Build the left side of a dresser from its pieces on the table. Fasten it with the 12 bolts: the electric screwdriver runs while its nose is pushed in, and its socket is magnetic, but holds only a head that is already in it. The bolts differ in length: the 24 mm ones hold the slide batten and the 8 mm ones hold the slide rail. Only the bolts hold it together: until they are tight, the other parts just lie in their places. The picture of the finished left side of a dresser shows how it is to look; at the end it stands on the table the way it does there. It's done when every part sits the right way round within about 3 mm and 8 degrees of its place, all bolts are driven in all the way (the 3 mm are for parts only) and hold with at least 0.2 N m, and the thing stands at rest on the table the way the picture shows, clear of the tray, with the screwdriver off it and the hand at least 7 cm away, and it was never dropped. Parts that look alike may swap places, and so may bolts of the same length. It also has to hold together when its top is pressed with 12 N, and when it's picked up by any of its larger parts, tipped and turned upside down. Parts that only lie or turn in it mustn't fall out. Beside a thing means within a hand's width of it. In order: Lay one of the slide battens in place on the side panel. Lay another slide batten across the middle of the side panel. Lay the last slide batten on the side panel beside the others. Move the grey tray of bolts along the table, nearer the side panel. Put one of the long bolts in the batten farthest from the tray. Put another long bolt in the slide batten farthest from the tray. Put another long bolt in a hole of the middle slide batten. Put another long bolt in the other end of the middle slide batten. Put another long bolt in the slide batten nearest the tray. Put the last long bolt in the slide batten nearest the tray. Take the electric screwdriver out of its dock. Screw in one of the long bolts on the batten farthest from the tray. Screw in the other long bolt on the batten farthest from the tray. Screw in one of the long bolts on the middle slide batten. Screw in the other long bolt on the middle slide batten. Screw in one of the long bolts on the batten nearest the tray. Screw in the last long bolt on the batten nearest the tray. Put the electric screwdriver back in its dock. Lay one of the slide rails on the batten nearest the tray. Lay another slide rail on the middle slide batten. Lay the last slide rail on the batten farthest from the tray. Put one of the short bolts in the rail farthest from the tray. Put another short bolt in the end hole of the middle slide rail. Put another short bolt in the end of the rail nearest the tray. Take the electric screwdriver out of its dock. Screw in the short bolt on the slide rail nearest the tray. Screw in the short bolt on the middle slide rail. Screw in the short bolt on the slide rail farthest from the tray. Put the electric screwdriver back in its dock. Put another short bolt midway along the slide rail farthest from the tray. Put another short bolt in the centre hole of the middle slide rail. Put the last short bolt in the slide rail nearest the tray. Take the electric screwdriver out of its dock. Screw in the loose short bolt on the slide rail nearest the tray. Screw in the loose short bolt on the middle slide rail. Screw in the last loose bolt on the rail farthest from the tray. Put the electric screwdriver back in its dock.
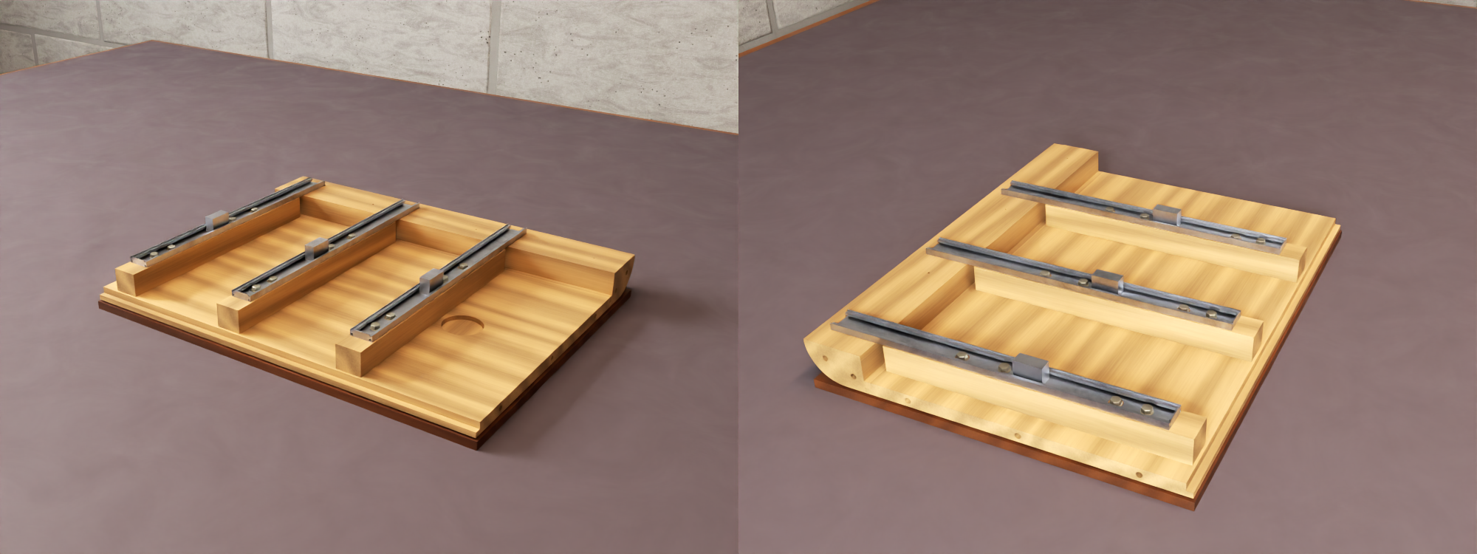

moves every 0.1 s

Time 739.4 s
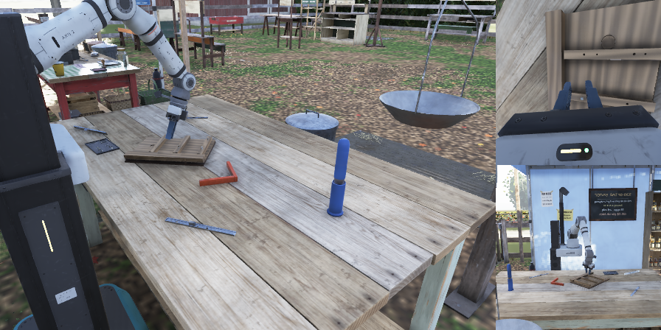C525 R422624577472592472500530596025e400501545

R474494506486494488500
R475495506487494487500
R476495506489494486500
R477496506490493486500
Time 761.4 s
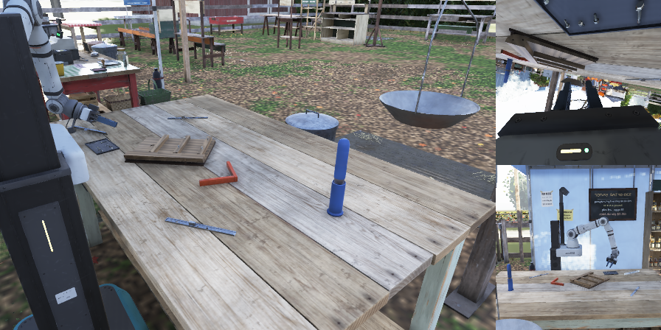C525 R362619601589543514473527593025e320506562

R473510504512485501500
R472511503511485502500
R472512503510485504500
R472513503510485505500
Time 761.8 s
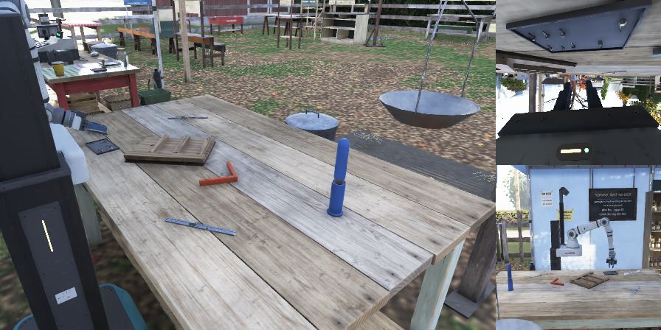C525 R350624603581542540452510587025e311509560

R472512503509486506500
R471513503508486507500
R471514504508486509500
R473515503506487509500
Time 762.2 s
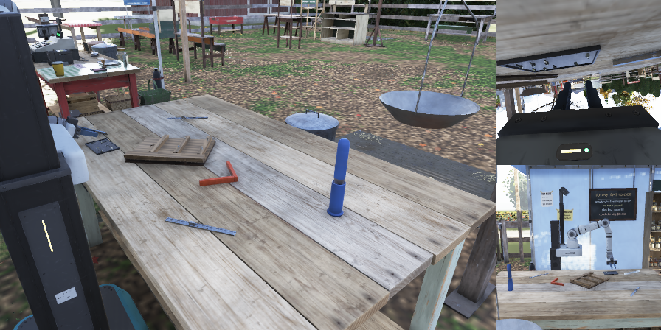C525 R337630604566544561435493575025e305512558

R478514502504489507500
R485512501503492505500
R492508501502496503500
R497505500
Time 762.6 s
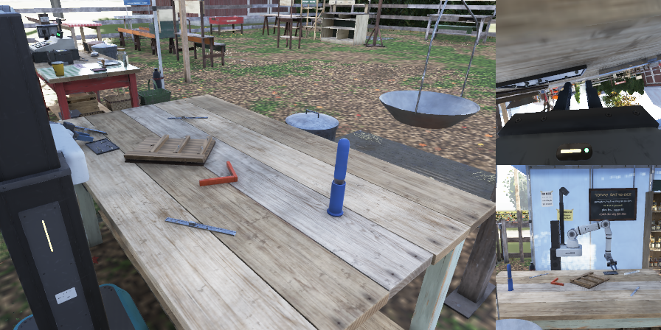C525 R332635605557546569428486568025e302515558

R499502500500499501500
hold
R500499500
hold
hold
